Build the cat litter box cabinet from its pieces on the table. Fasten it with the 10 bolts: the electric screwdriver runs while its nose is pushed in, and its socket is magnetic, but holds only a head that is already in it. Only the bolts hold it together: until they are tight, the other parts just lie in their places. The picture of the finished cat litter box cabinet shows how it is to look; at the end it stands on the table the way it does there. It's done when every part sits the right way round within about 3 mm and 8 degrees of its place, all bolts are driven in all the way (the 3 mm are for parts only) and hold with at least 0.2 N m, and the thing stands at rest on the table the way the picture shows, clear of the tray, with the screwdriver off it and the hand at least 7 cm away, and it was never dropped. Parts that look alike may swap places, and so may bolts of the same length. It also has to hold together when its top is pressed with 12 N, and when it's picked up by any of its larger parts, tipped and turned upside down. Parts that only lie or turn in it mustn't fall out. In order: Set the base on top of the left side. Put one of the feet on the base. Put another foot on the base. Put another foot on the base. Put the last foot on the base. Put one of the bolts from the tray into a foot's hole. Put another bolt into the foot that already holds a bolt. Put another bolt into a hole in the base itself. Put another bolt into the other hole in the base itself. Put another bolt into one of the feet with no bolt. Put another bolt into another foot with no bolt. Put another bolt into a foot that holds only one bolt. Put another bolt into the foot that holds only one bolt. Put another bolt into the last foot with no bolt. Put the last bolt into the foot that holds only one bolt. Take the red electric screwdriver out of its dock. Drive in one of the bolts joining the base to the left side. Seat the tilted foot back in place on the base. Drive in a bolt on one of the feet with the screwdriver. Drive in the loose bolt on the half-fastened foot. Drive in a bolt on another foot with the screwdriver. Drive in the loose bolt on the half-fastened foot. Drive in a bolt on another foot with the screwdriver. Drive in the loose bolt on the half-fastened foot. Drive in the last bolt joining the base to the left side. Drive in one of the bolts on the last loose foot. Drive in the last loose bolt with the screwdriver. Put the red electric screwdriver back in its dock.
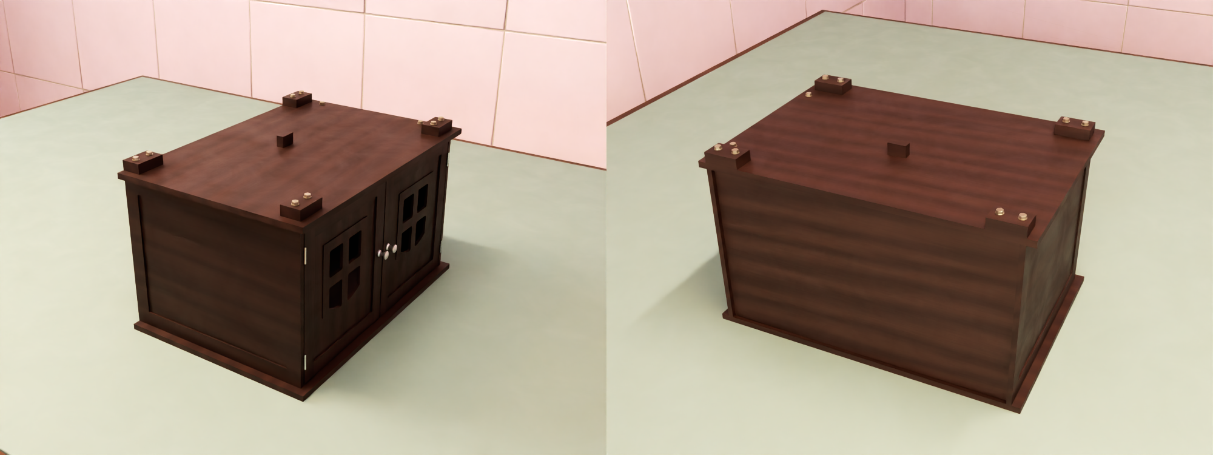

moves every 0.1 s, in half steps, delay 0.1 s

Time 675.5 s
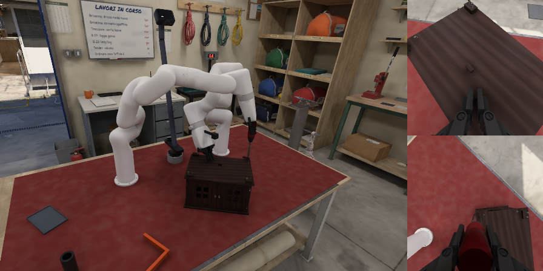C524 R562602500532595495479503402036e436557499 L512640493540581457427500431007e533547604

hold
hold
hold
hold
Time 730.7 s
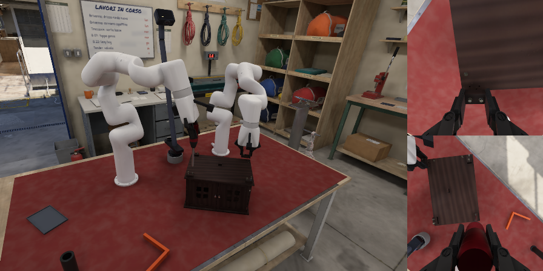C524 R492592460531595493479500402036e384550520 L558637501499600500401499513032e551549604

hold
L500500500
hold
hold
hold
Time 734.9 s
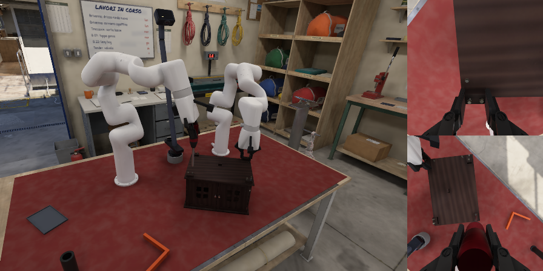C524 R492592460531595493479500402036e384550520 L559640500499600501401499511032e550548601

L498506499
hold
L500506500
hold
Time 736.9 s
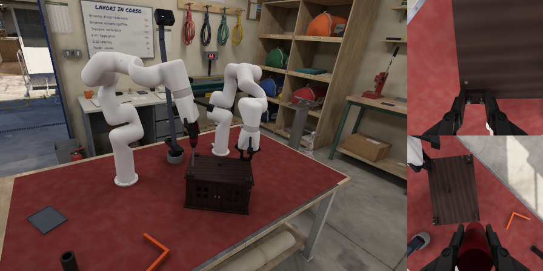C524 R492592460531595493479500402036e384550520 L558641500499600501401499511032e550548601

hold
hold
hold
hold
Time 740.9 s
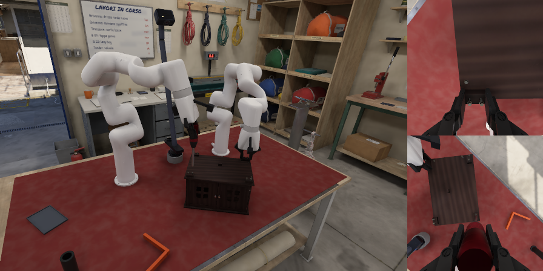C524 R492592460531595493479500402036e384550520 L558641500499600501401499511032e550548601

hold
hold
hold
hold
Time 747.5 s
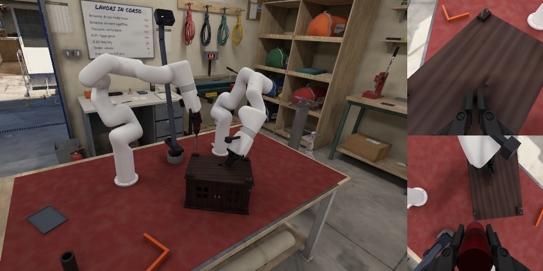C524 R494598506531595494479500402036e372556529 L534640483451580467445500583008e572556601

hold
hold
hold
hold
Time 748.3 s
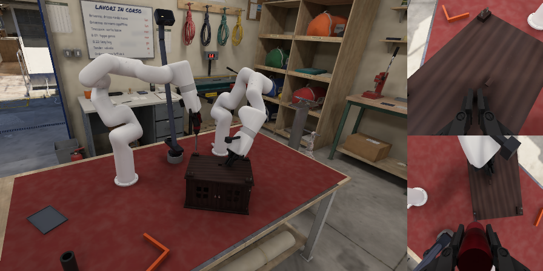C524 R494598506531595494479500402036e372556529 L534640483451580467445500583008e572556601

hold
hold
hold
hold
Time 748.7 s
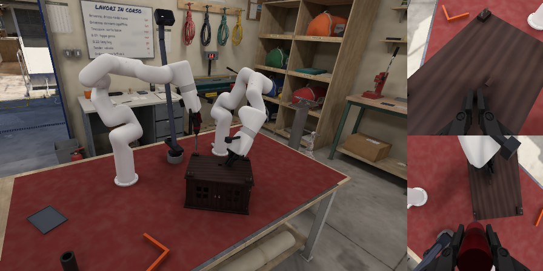C524 R494598506531595494479500402036e372556529 L534640483451580467445500583008e572556601

hold
hold
hold
hold
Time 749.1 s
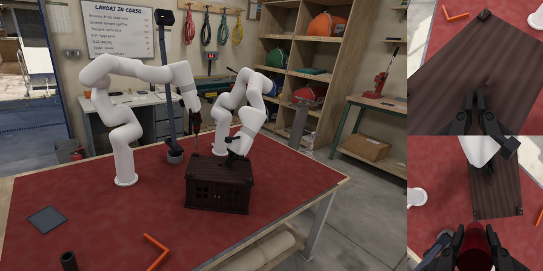C524 R494598506531595494479500402036e372556529 L534640483451580467445500583008e572556601

hold
hold
hold
R500500500
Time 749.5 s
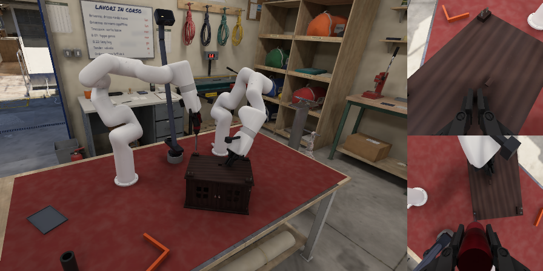C524 R494598506531595494479500402036e372556529 L534640483451580467445500583008e572556601

R506502499
R510504499
R512506501
R512506501
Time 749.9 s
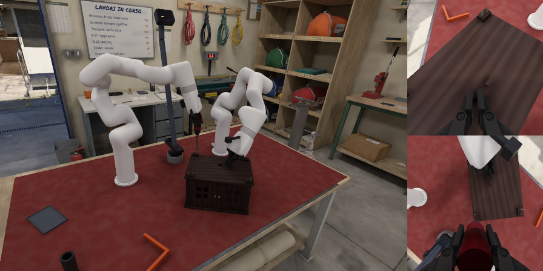C524 R496599506531595494479500402036e373555529 L534640483451580467445500583008e572556601

R507508500
R504506498
R499504497
hold
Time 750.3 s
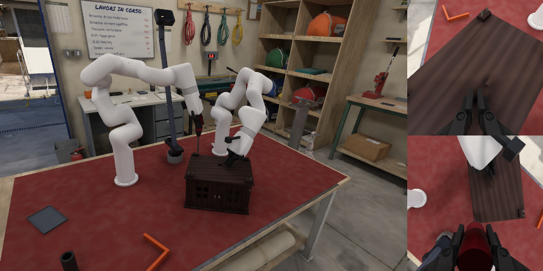C524 R497600506531595494479500402036e374555528 L534640483451580467445500583008e572556601

R499500497
hold
hold
hold
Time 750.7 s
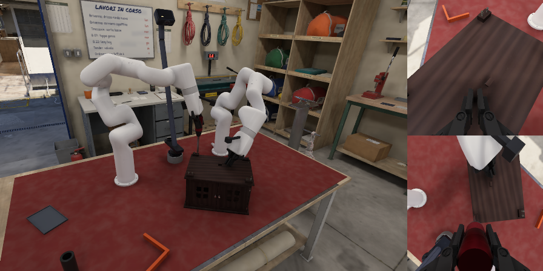C524 R497600506531595494479500402036e374555528 L534640483451580467445500583008e572556601

R498500499
hold
hold
hold
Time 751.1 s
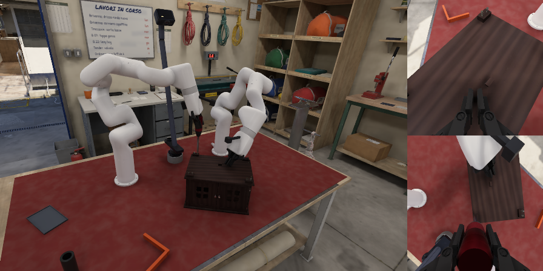C524 R497600506531595494479501402036e373555528 L534640483451580467445500583008e572556601

hold
hold
hold
hold
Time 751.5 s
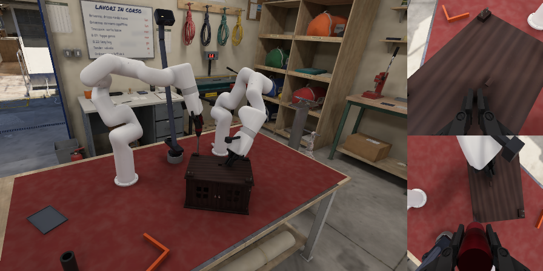C524 R497600506531595494479501402036e373555528 L534640483451580467445500583008e572556601

hold
hold
hold
hold
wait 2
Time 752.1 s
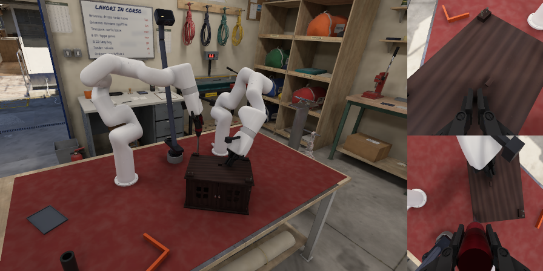C524 R497600506531595494479501402036e373555528 L534640483451580467445500583008e572556601

hold
hold
hold
R504500501
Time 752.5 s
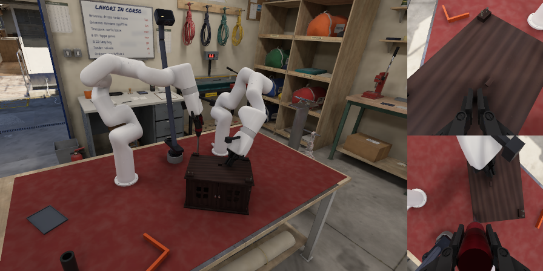C524 R497600506531595494479501402036e373555528 L534640483451580467445500583007e572556601

R505500503
hold
R499498502
hold
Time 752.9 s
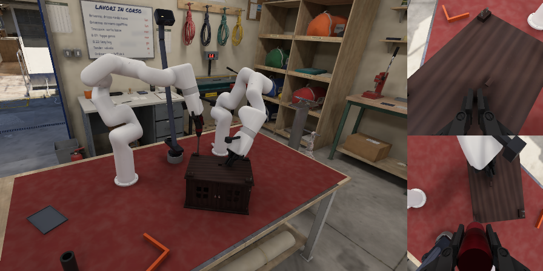C524 R497601506530595493479500402036e374555528 L534640483451580467445500583007e572556601

hold
R499498502
hold
hold
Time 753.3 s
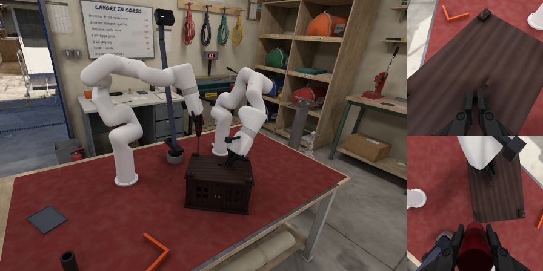C524 R497601506531595493479500402036e374555528 L534640483451580467445500583008e572556601

R503498499
hold
R502496497
hold
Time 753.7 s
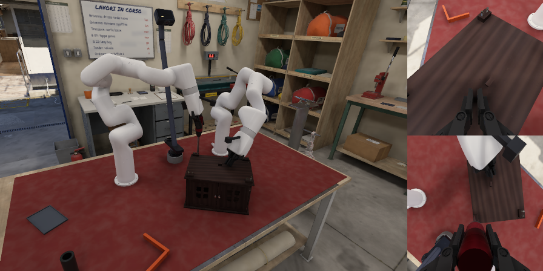C524 R497601506530595493479500402036e374555528 L534640483451580467445500583007e572556601

R499498497
hold
hold
hold
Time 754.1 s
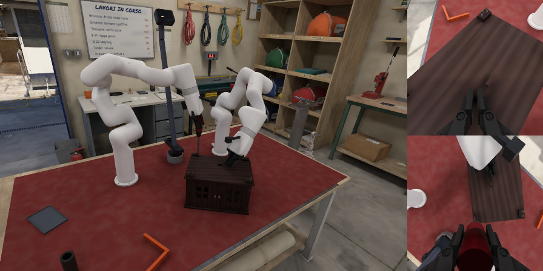C524 R497601506531595494479500402036e374555528 L534640483451580467445500583007e572556601

hold
hold
hold
hold
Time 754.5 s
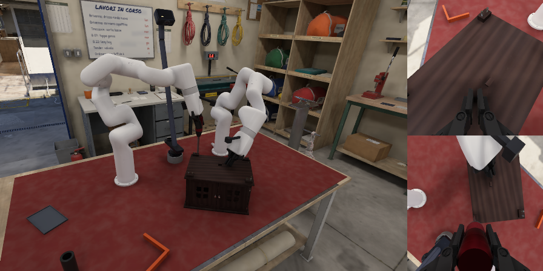C524 R497600506531595494479500402036e374555528 L534640483451580467445500583007e572556601

hold
hold
hold
hold
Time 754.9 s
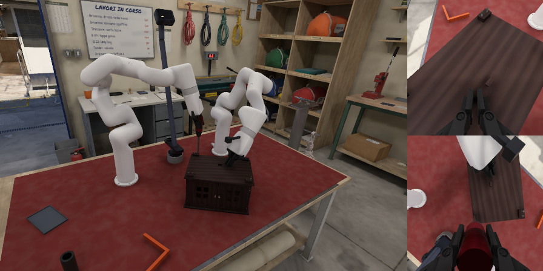C524 R497600506531595494479500402036e374555528 L534640483451580467445500583007e572556601

hold
hold
hold
hold
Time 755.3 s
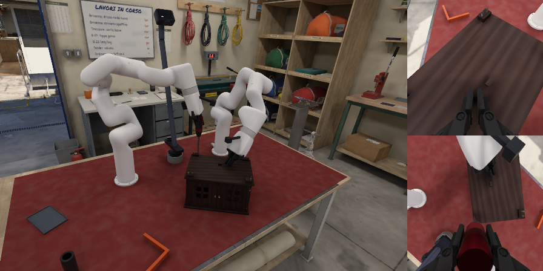C524 R497600506531595494479500402036e374555528 L534640483451580467445500583007e572556601

hold
hold
hold
hold
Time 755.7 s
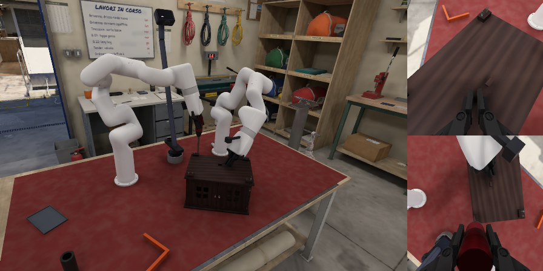C524 R497600506531595494479500402036e374555528 L534640483451580467445500583007e572556601

hold
hold
R500506500
R500514500
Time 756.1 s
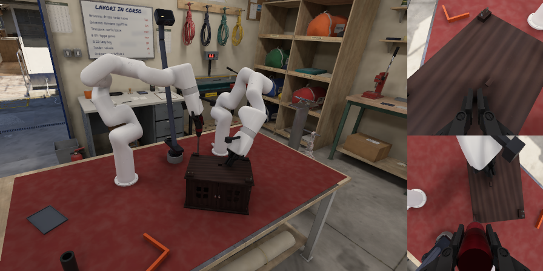C524 R497601506531595494479500402036e374555528 L534640483451580467445500583007e572556601

R500520500
R497524501
hold
hold
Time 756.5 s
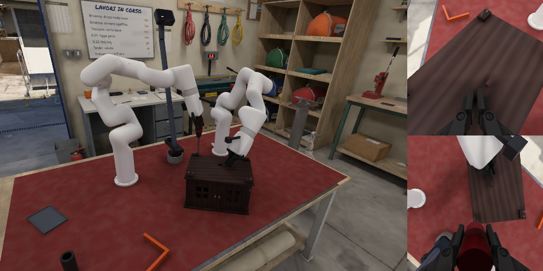C524 R497602506531595493479500402036e373555528 L534640483451580467445500583007e572556601

hold
hold
R498512499
R500512500
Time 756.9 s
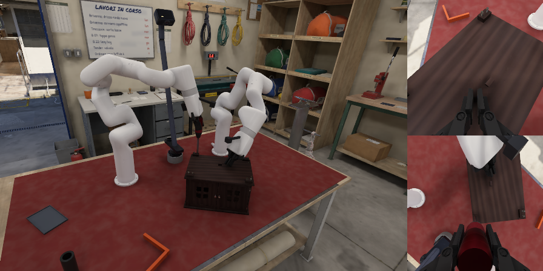C524 R497602506530595494479500402036e374555528 L534640483451580467445500583007e572556601

hold
hold
hold
hold
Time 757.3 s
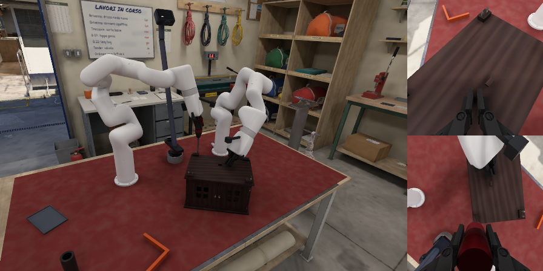C524 R497602506530595493480500402036e374555528 L534640483451580467445500583007e572556601

hold
hold
hold
hold
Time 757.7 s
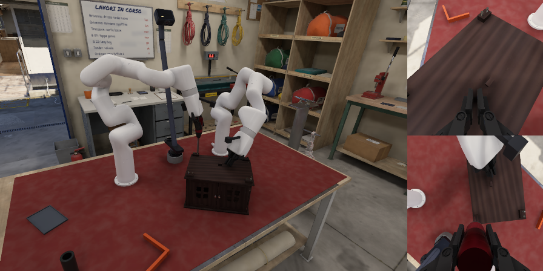C524 R497602506531595493479500402036e373555528 L534640483451580467445500583007e572556601

hold
hold
hold
hold
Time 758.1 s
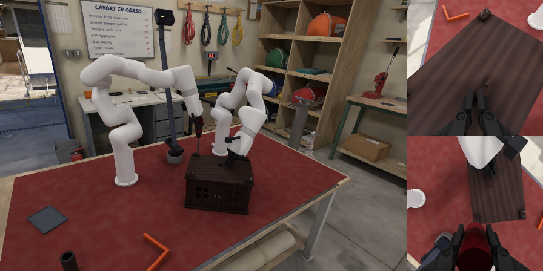C524 R497602506531595493479500402036e373555528 L534640483451580467445501583007e572556601

R498514499
hold
hold
hold
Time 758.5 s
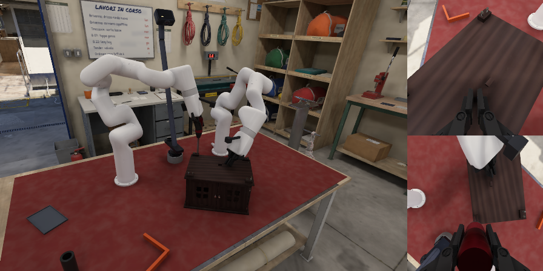C524 R497602506531595493479500402036e373555528 L534640483451580467445501583007e572556601

hold
hold
hold
hold
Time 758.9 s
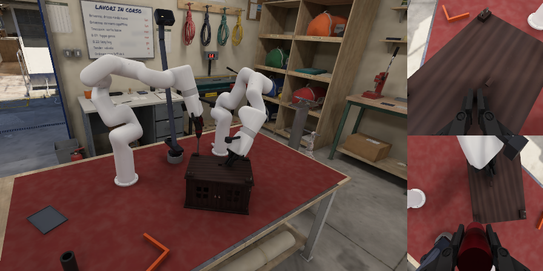C524 R497602506531595493479500402036e373555528 L534640483451580467445501583007e572556601

R498514499
hold
hold
hold
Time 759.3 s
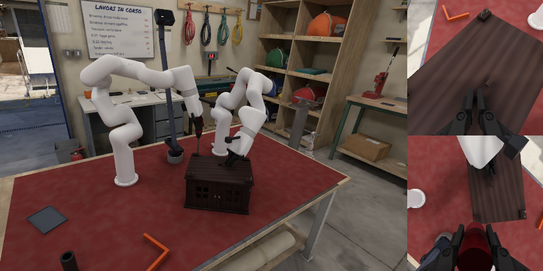C524 R497603506531595494479500402036e373555528 L534640483451580467445501583007e572556601

hold
hold
hold
hold
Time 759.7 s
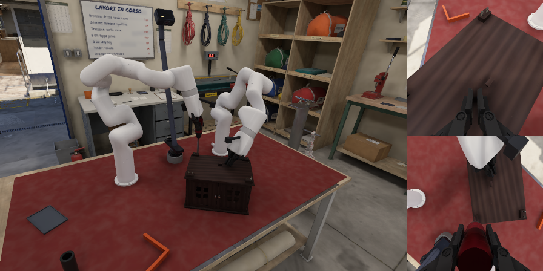C524 R497603506531595494479500402036e373555528 L534640483451580467445501583007e572556601

hold
R500514500
hold
hold
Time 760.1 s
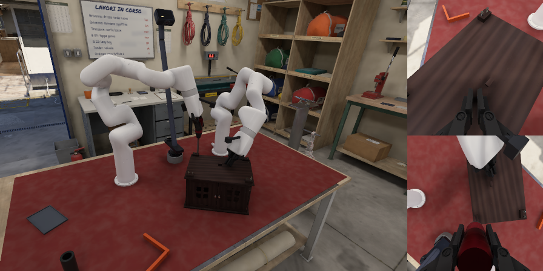C524 R497603506531595493479500402036e373555528 L534640483451580467445501583007e572556601

hold
hold
hold
hold
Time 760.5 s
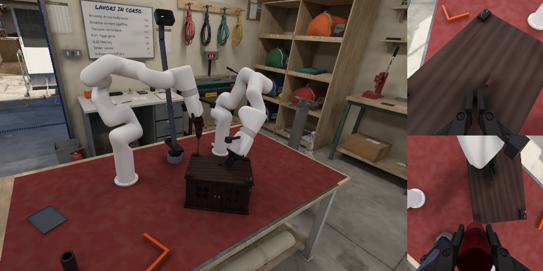C524 R497603506531595493479500402036e373555528 L534640483451580467445501583007e572556601

hold
R498514499
hold
hold
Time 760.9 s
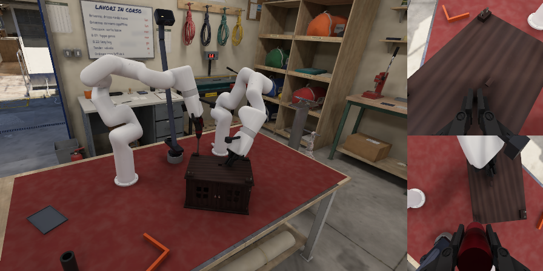C524 R497603506531595494479500402036e373555528 L534640483451580467445501583007e572556601

hold
hold
hold
hold
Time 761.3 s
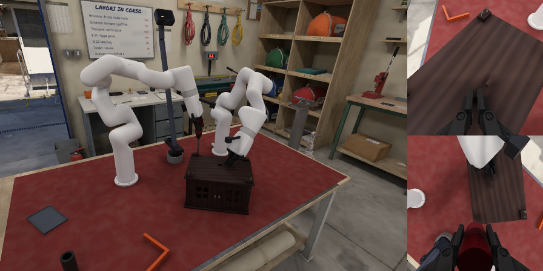C524 R497603506531595494479500402036e373555528 L534640483451580467445501583007e572556601

hold
hold
hold
R497514501
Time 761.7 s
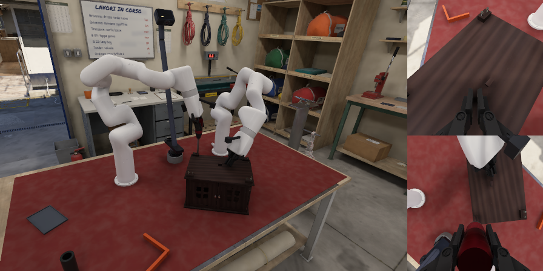C524 R497603506531595494479500402036e373555528 L534640483451580467445501583007e572556601

hold
hold
hold
hold
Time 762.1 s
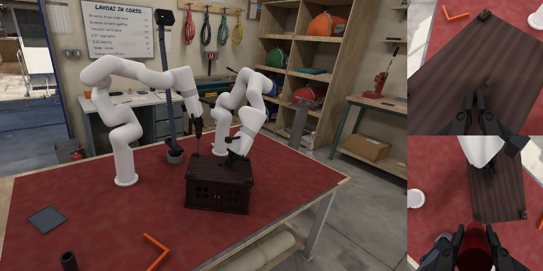C524 R497603506531595493479500402036e373555528 L534640483451580467445501583007e572556601

hold
hold
hold
R500514500
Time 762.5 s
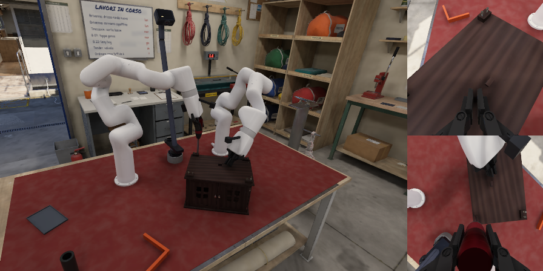C524 R497603506531595493479500402036e373555528 L534640483451580467445501583007e572556601

hold
hold
hold
hold
